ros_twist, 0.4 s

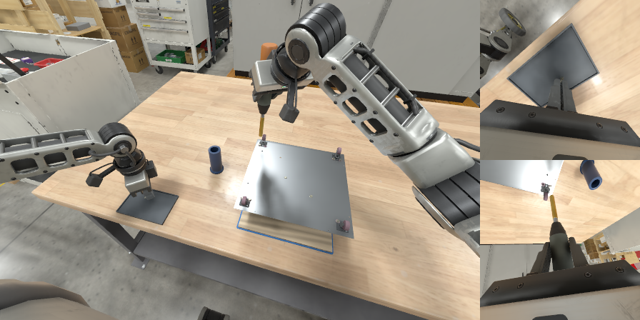R 558 83 277, 57 37 -74, -53 85 1, 34. L 361 367 23, 0 0 -100, 76 65 0, 2. Base. Head 16 46. Camera 118 22 506, 67 19 -72, 27 -96 0

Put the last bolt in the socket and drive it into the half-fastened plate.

right_twist: {linear: {x: 0.000, y: 0.000, z: 0.000}, angular: {x: 0.00, y: 0.00, z: 0.00}}
right_gripper: {position: 0.000}
left_twist: {linear: {x: 0.000, y: -0.002, z: 0.045}, angular: {x: 0.00, y: 0.00, z: 0.00}}
left_gripper: {position: 0.003}
cmd_vel: {linear: {x: 0.000, y: 0.000}, angular: {z: 0.000}}
head: {pan: 0.00, tilt: 0.00}
